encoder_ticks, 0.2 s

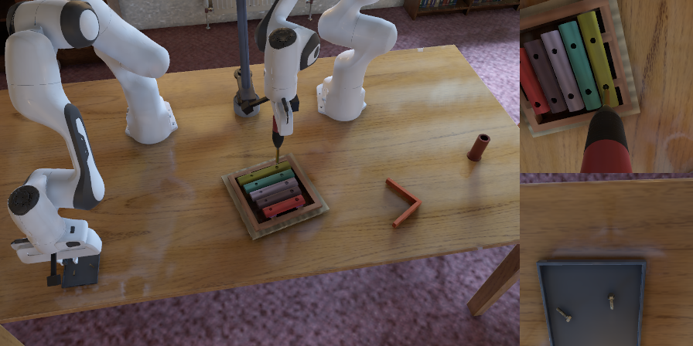R joints -39 32 16 119 -14 32 -192, 600 -576 67, 0 2 -100, -3 -100 -2, 12. L joints 34 -15 14 149 5 46 -46, 343 50 247, 0 0 -100, -100 0 0, 35. Camera 1261 -161 1137, -63 11 -77, 16 99 0
1607,2407,2230,3404,1888,2408,-132,12,2437,1874,2203,3741,2105,2576,1522,35

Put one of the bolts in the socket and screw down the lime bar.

1617,2430,2217,3396,1860,2387,-138,12,2438,1871,2201,3742,2110,2574,1518,25
